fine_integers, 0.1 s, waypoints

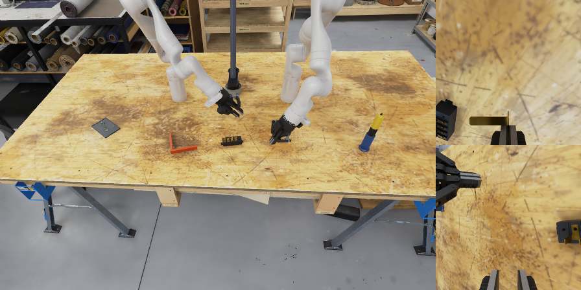R 409 39 180, 0 67 -75, 1 -75 -67, 18. L 524 205 115, 0 -41 -91, 86 46 -21, 0. Camera 1360 70 965, -68 -10 -73, -8 99 -5
40865,3864,18013,-24123,-84,-97,1800,52394,20476,11502,14279,25038,-5423,42

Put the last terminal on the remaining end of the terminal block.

40912,3908,18109,-23983,-57,-1,1800,48424,16887,12408,8606,27179,-8426,0
